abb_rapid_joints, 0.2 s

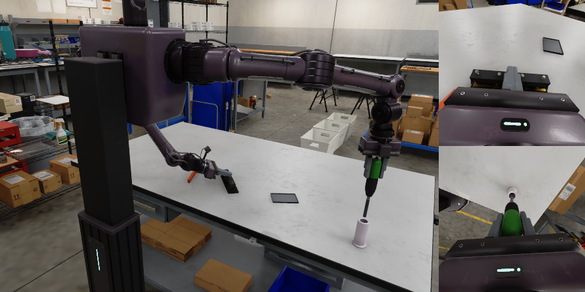R joints 89 72 -106 44 -78 11 -146, 416 -672 278, 0 0 -100, 50 -86 0, 34. L joints 42 11 -120 45 37 0 -102, 543 -49 55, 65 -67 -35, -72 -69 0, 0. Torso joints 884. Base. Camera -654 -758 719, 79 51 -35, 55 -84 2
T_ROB_R: MoveAbsJ [89.2,71.5,-105.9,44.2,-78.0,11.4,-146.2], vmax, fine, tool0;
T_ROB_R: g_MoveTo 33.6;
T_ROB_L: MoveAbsJ [42.3,10.9,-119.5,45.4,37.3,0.4,-102.4], vmax, fine, tool0;
T_ROB_L: g_MoveTo 0.0;
Set_torso [883.9];
Set_base [0.0,0.0,0.0];

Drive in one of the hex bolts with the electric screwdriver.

T_ROB_R: MoveAbsJ [89.3,71.3,-106.0,44.0,-78.2,11.4,-146.3], vmax, fine, tool0;
T_ROB_R: g_MoveTo 17.9;
T_ROB_L: MoveAbsJ [42.2,10.7,-119.7,45.1,36.0,0.3,-102.2], vmax, fine, tool0;
